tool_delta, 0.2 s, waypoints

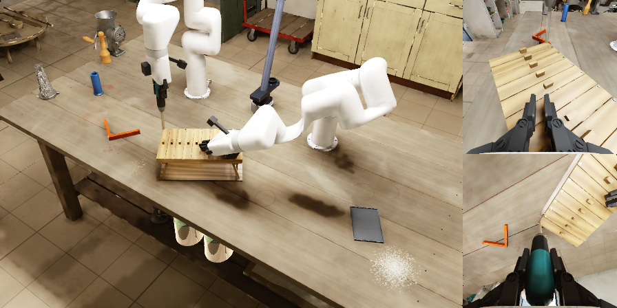R -255 834 1318, -3 100 0, 52 2 -85, 31. L -85 986 1188, -75 49 45, 51 0 86, 12. Camera 1126, 0 65 76, 100 0 0

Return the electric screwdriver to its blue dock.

R502499509500501500469 L495501502500499499501
